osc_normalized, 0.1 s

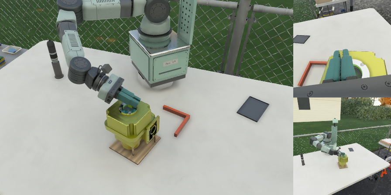R 270 371 226, -66 65 -38, 70 71 0, 6. Camera 514 995 810, -32 -69 -65, -91 42 0

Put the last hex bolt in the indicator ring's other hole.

[0.003, -0.002, -0.001, 0.011, 0.007, 0.000, 1.00]
